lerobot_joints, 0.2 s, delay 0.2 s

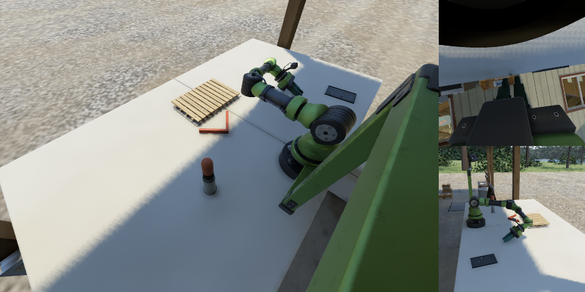R joints 4 94 -80 76 -1 100 -113, 197 -382 786, -86 -18 -47, 21 -98 -1, 13. Camera 29 445 1297, 40 -44 -80, -74 -67 0
{"j1.pos": 4.0, "j2.pos": 94.2, "j3.pos": -80.0, "j4.pos": 75.7, "j5.pos": -1.1, "j6.pos": 100.2, "j7.pos": -112.7, "grip.pos": 14}

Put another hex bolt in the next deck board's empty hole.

{"j1.pos": 4.0, "j2.pos": 95.6, "j3.pos": -80.7, "j4.pos": 75.3, "j5.pos": 0.3, "j6.pos": 100.7, "j7.pos": -113.1, "grip.pos": 14}
